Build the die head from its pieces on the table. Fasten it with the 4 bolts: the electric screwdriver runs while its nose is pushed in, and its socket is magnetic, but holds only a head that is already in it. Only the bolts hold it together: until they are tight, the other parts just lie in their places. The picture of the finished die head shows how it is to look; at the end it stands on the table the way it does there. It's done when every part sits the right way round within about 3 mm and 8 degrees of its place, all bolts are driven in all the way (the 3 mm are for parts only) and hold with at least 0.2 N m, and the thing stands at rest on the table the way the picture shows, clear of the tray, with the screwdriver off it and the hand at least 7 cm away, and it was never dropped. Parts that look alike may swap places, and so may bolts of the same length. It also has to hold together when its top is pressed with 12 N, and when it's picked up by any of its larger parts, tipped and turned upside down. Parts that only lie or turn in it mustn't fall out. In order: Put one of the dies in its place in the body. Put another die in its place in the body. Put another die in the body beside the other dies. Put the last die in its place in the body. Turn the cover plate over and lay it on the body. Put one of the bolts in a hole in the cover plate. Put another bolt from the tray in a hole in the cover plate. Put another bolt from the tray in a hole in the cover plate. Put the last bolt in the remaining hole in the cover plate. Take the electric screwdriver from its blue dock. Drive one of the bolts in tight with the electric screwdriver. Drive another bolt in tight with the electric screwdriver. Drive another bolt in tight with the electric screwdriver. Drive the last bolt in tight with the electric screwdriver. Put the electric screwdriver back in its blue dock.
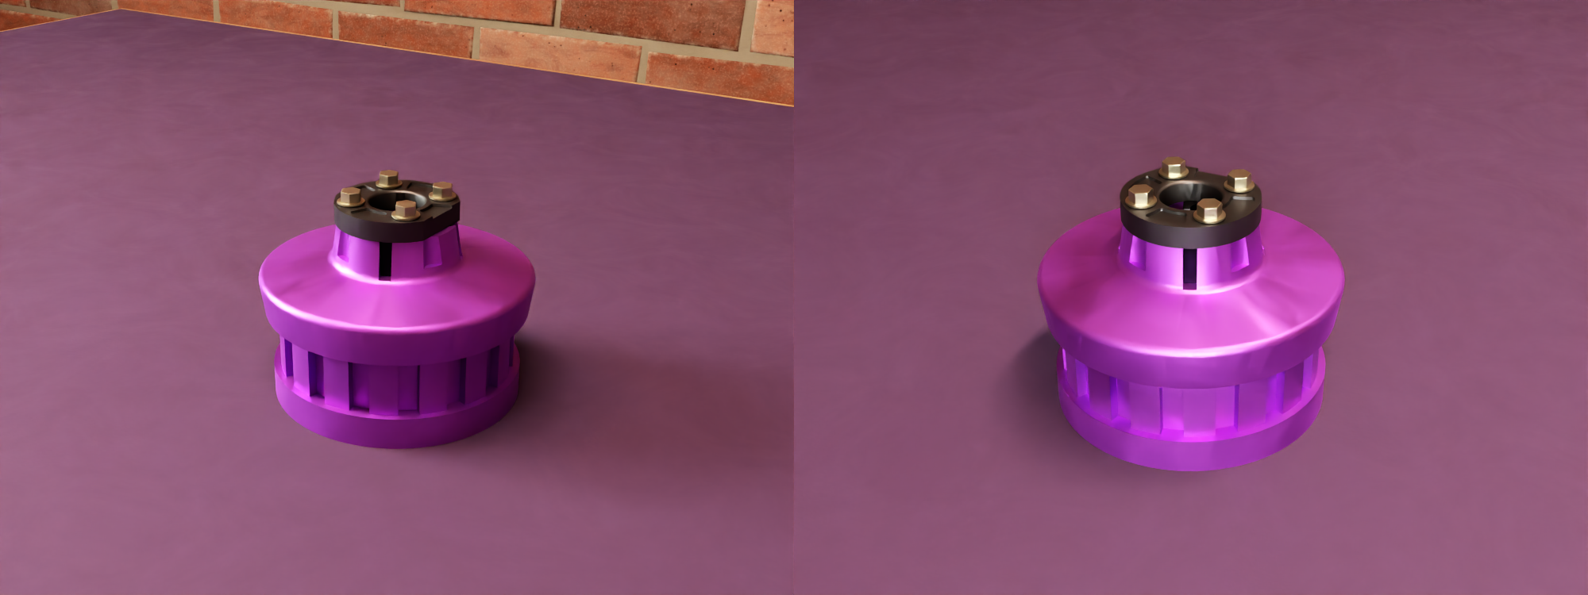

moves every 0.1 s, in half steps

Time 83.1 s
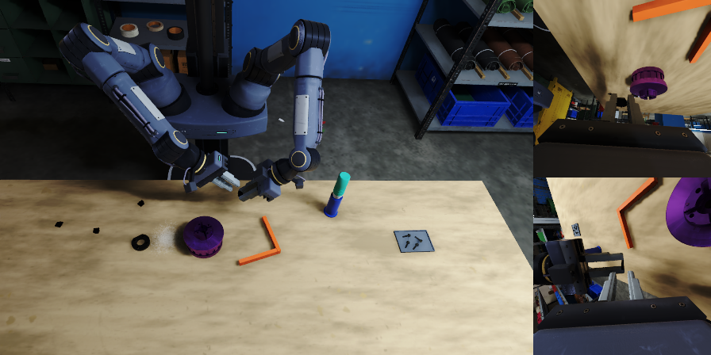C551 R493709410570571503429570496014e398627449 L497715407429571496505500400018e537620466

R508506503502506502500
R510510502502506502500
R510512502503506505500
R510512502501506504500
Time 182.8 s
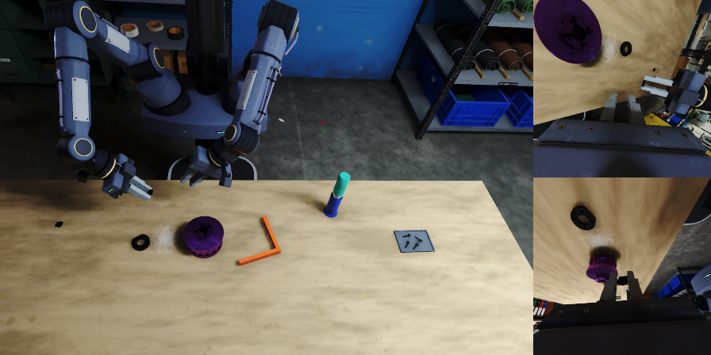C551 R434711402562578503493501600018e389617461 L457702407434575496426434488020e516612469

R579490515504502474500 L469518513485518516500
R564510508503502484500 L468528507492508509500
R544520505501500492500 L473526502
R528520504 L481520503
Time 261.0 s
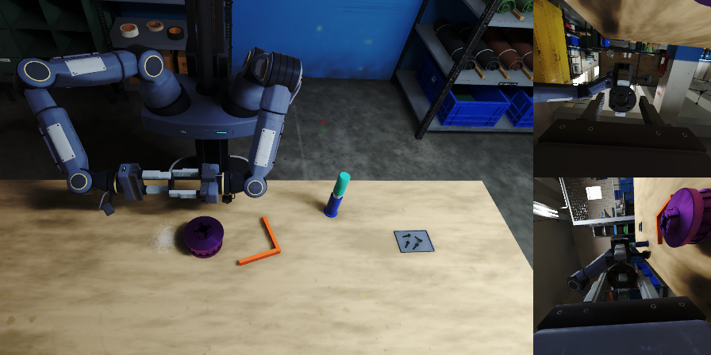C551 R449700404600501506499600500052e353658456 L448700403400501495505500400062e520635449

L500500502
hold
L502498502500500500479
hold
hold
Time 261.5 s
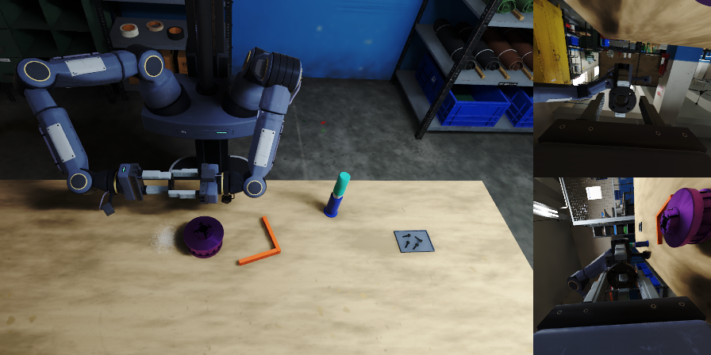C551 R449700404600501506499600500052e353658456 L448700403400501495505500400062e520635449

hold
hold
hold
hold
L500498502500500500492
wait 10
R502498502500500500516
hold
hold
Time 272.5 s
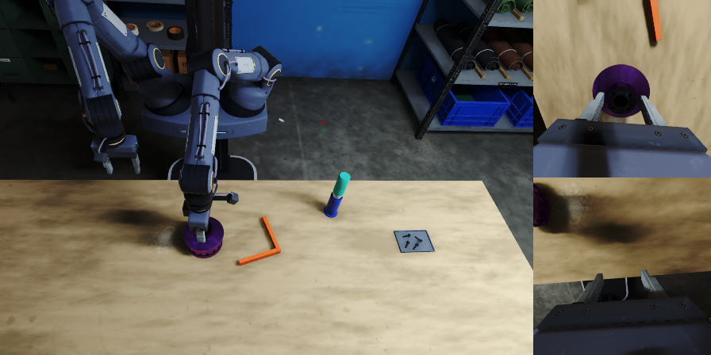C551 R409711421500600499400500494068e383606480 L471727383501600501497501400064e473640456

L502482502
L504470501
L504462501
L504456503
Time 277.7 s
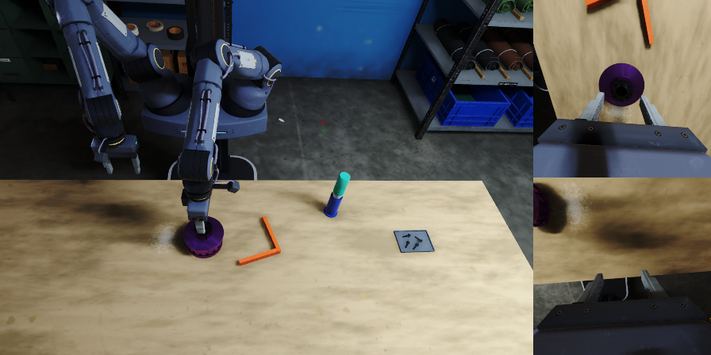C551 R409711421500600499400500494068e383606480 L472714383501600501497501400064e475634458

L500486502
L500480502
L502476502
L502480502
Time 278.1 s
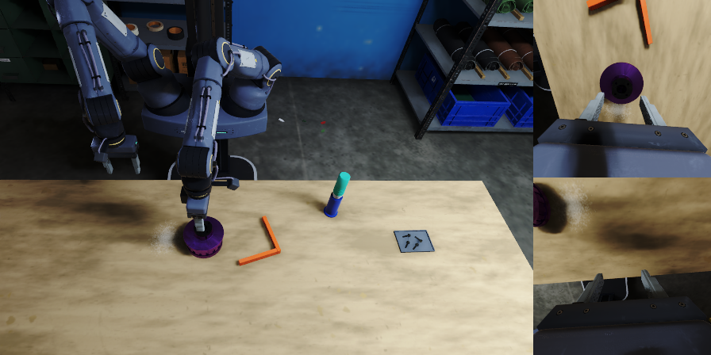C551 R409711421500600499400500494068e383606480 L472711383501600501497501400064e475633459

L502486502
hold
hold
hold
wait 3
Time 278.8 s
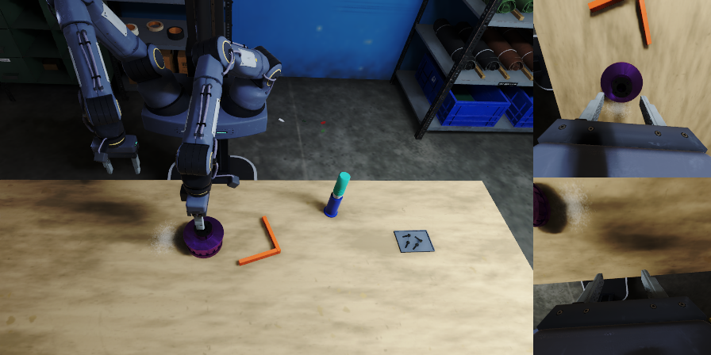C551 R409711421500600499400500494068e383606480 L472709383501600501497501400064e475633459

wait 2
B500505500
B500516500
B500529499
B500541499
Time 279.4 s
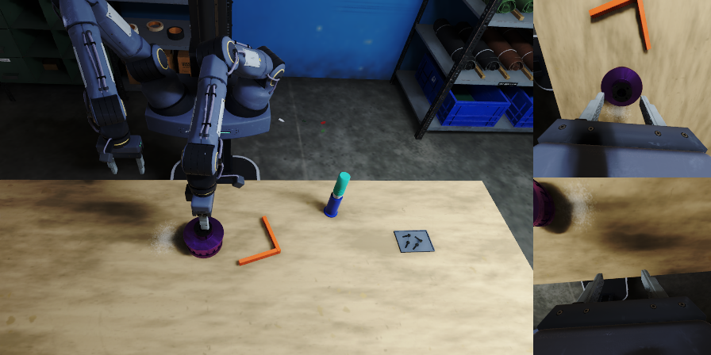C551 R415711422501600499400501494068e389606480 L477709383502600501497501400064e481633459

B500551499
B500558499
B500563499
B500569499
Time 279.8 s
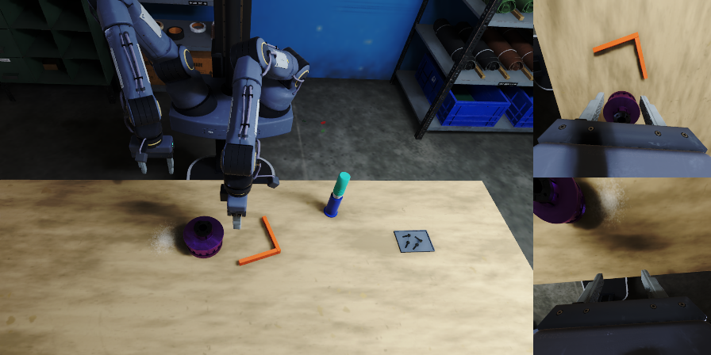C551 R437711423500600499400500495068e412606482 L499709385501600501497501400064e503633461

B500570499
B500568499
B500564499
B500557499
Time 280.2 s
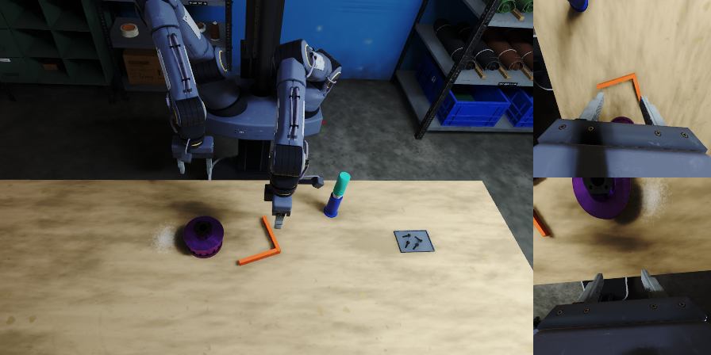C551 R465711425500600499400500495068e439606483 L527709386501600501497501400064e531633462

B500549499
B500539499
B500526500
B500515500
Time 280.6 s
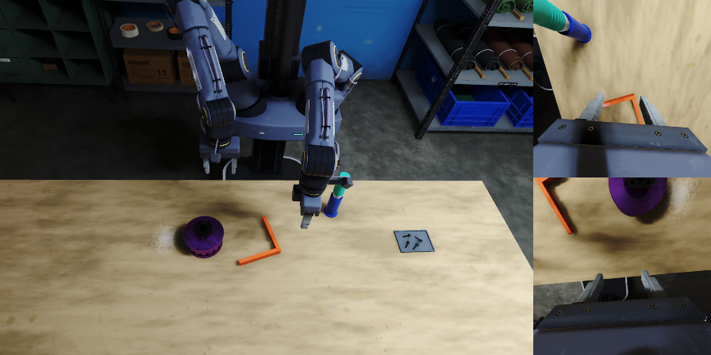C551 R482711426500600499400500495068e456606484 L544709387501600501496501400064e548633463

hold
hold
hold
hold
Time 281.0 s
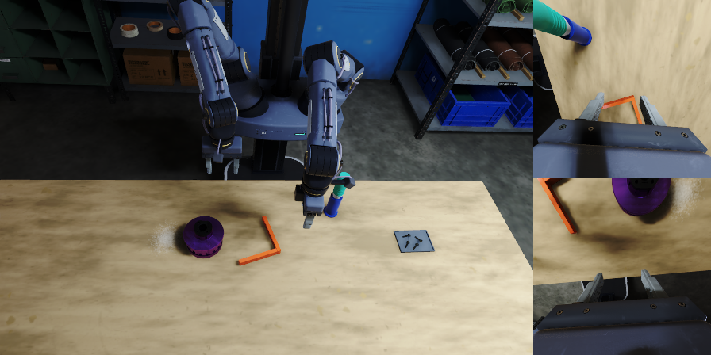C551 R482711426500600499400500495068e457606484 L544709387501600501496501400064e549633463

hold
hold
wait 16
L502498502500500500468
R500492502 L508500503500506500500
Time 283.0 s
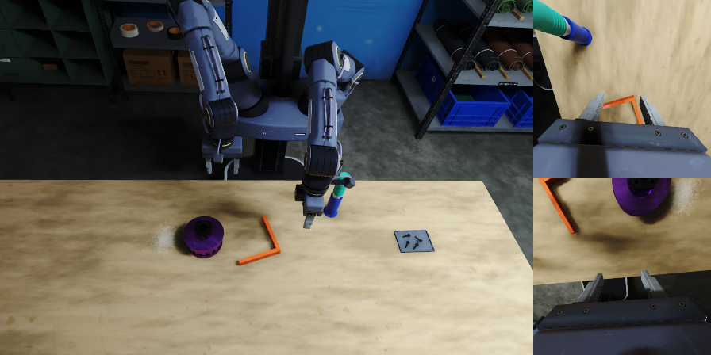C551 R482711426500600499400500495068e457606484 L544709387501600501496501400064e549633463

R498482502 L516502502500514500500
R484476502 L532504505500528500500
R465476501 L550506506500542502500
R439482501 L568510506500556502500
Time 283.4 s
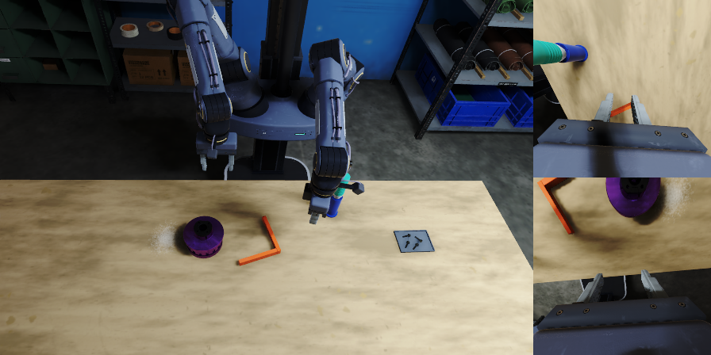C551 R477707426500600499400500495068e456605488 L552711388501600501473501404032e552631463

R419490500 L582512506500568500500
R405498498 L588514509500574500500
R396502494 L589512512500578500500
R394504492 L585514513500578502500
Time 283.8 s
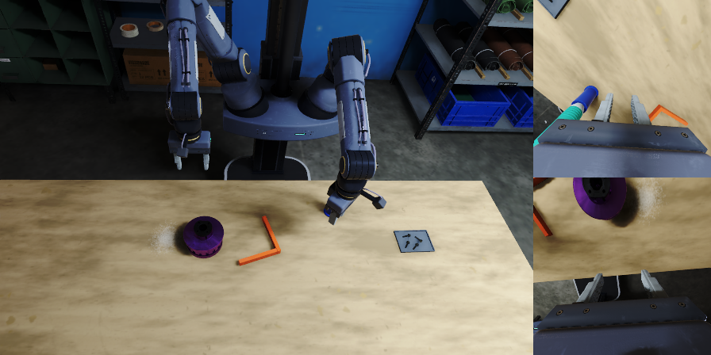C551 R457707425500600499400500495068e452606491 L569714389501600500428501430032e563626462

R388506493 L587516511500578500500
R390508493 L588514509502576500500
R389512495 L588510509502576500500e560498493
R391512496500500502500 L589510512500576500500
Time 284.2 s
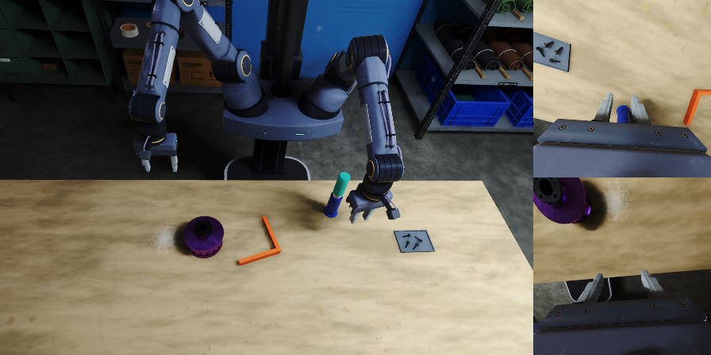C551 R434709423500600500400500495068e447609489 L587717391501600501403501478032e577624461

R393510500 L587512515500576500500
R401506499 L587514513500576502500
R411506499 L586516509500578502500
R432504496 L586516507500578500500
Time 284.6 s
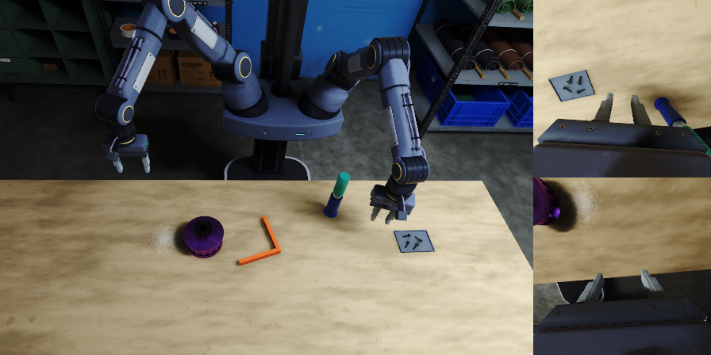C551 R415711422500600500400500495068e441614486 L604720393500600501405500531032e590624461

R452502497 L586516507500578500500
R474500500 L588514509500576500500
R490498500 L588514509500576500500
L585514511498576500500
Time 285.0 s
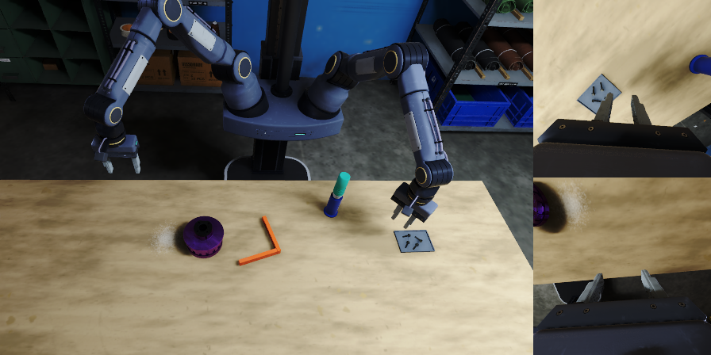C551 R409711422500600500400500495068e439616485 L622723394501600501435500576032e603627461

L585514511500576500500e552520502
R502498502 L575520509500566500500
L560534505500556500500
L540544502498540500500
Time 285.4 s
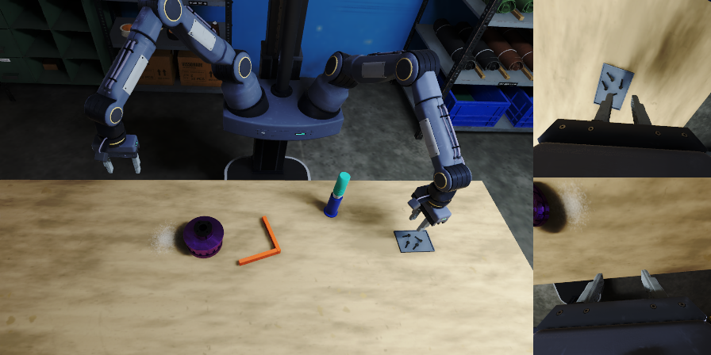C551 R409711422500600500400500495068e439616485 L636729396501600501474499596032e613631461

L524548504498524500500
L510542503500510500500
L505532505
L502518502
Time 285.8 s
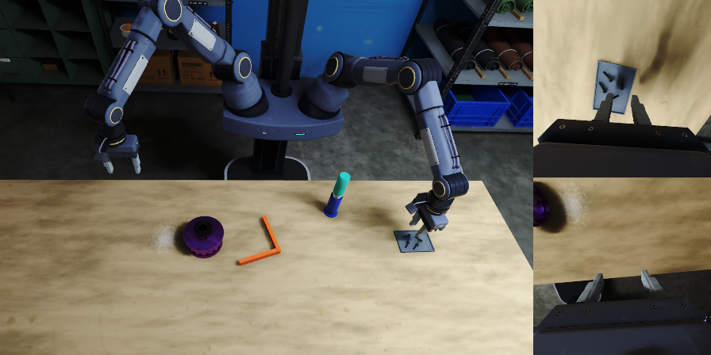C551 R409711422500600500400500495068e439616485 L638737396501600501481499598032e617637459

hold
L500500502
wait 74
L502498502500500500475
L501502504
L503508509
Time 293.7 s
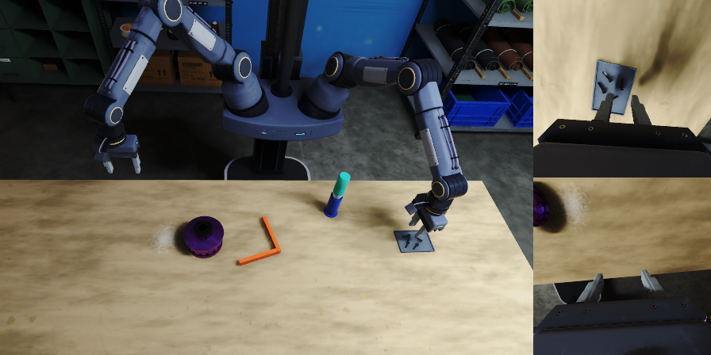C551 R409711422500600500400500495068e439616485 L638738396501600501480499598032e617637458

L504514513
L506516515
L506518513
L504516511
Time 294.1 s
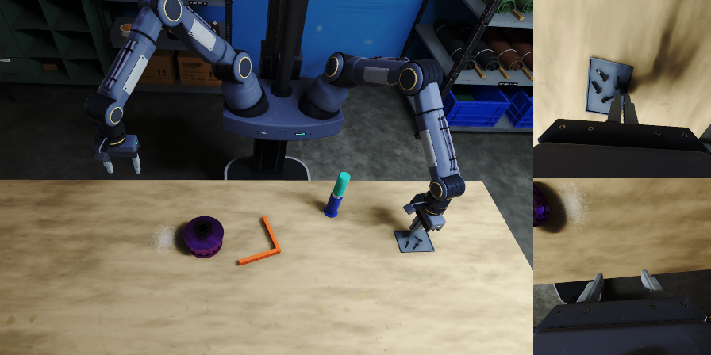C551 R409711422500600500400500495068e439616485 L639742399501600501480499598004e618637459

L503514507
L501512504
L500508502
L500506500500500500514
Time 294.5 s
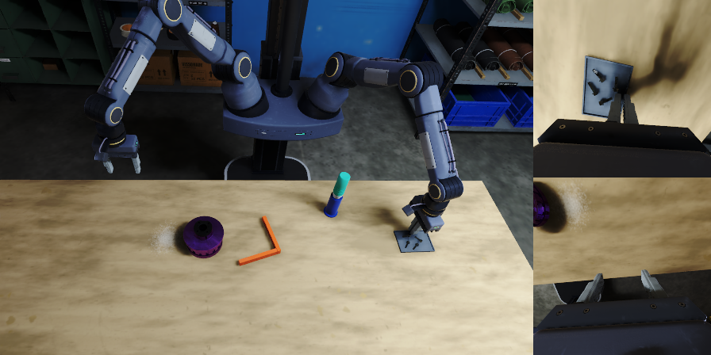C551 R409711422500600500400500495068e439616485 L640744399501600501480499598004e618639458

L500502498
L501500496
L503498492
L503498490
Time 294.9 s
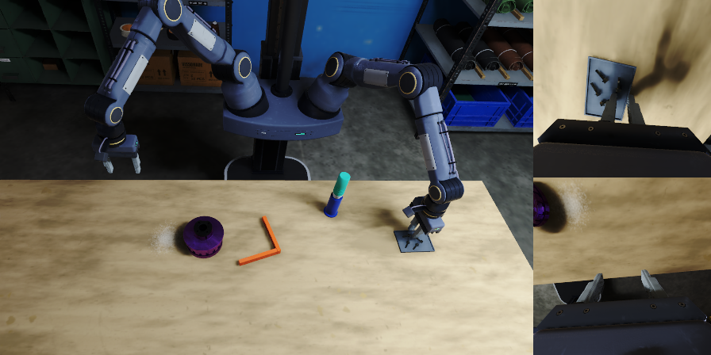C551 R409711422500600500400500495068e439616485 L640744398501600501480499598018e618640457

L503498492
L501498494
L501500496
L500500498
